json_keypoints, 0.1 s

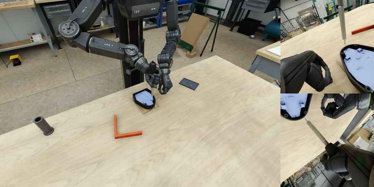R 571 -212 207, 92 -32 -21, 23 91 -35, 0, tips 31 54 86, 16 29 61, 5 28 62, -7 24 60, -19 27 58. L 485 -107 40, -2 -34 -94, -100 5 0, 0, tips 15 -34 90, 16 -42 91, 6 -37 54, -8 -36 48, -18 -35 44. Base. Camera 947 -495 617, -63 34 -70, 49 87 -1
{"right": {"points": [460.1, -174.0, 232.7, 568.6, -221.5, 210.9, 573.3, -203.3, 203.8], "thumb": [31.2, 54.3, 85.9], "index": [16.3, 28.6, 61.5], "middle": [4.8, 28.3, 61.8], "ring": [-7.4, 24.2, 59.7], "little": [-19.2, 27.2, 57.5]}, "left": {"points": [486.9, -65.5, 153.1, 474.6, -106.2, 40.4, 494.5, -107.1, 40.3], "thumb": [14.7, -34.4, 90.1], "index": [16.1, -42.5, 90.8], "middle": [5.6, -37.3, 54.4], "ring": [-8.1, -35.5, 48.3], "little": [-18.1, -34.8, 43.7]}, "base": [0.0, 0.0, 0.000]}

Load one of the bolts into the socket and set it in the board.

{"right": {"points": [459.6, -182.1, 210.8, 571.7, -223.5, 196.0, 575.6, -205.5, 188.4], "thumb": [27.4, 63.1, 80.2], "index": [17.3, 36.6, 44.5], "middle": [5.3, 36.4, 40.9], "ring": [-9.0, 35.3, 37.8], "little": [-19.0, 32.3, 37.8]}, "left": {"points": [486.8, -65.7, 153.1, 474.4, -106.3, 40.5, 494.4, -107.2, 40.4], "thumb": [14.8, -37.7, 88.3], "index": [16.2, -40.1, 89.3], "ring": [-8.2, -34.9, 48.8], "little": [-17.9, -34.8, 43.6]}, "base": [0.0, 0.1, 0.000]}
